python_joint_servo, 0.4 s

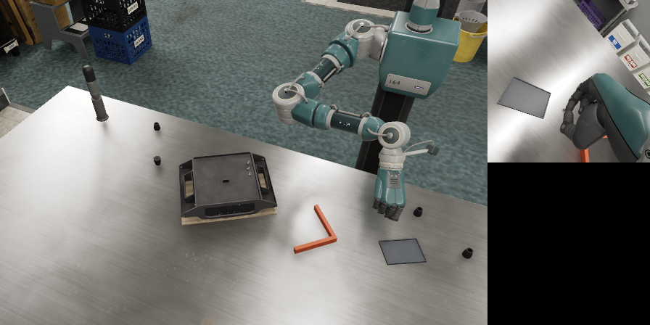R joints 73 25 -77 106 45 -80 60, 545 61 122, 0 1 -100, 95 31 0, 0, tips 18 39 106, 19 51 108, 7 44 64, -10 42 58, -21 41 52. Torso joints 614. Base. Camera 1332 -39 1010, -65 -27 -71, -39 92 1
arm.servo_j([1.282, 0.438, -1.343, 1.855, 0.786, -1.401, 1.053])
arm.gripper.move(0.000)
arm.move_thumb(0.018, 0.039, 0.106)
arm.move_index(0.019, 0.051, 0.108)
arm.move_middle(0.007, 0.044, 0.064)
arm.move_ring(-0.010, 0.042, 0.058)
arm.move_little(-0.021, 0.041, 0.052)
torso.move(0.614)
base.move(0.000, 0.000, 0.000)

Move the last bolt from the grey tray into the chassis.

arm.servo_j([1.255, 0.547, -1.308, 1.940, 0.722, -1.568, 1.269])
arm.move_thumb(0.018, 0.043, 0.104)
arm.move_index(0.020, 0.048, 0.106)
arm.move_ring(-0.010, 0.041, 0.058)
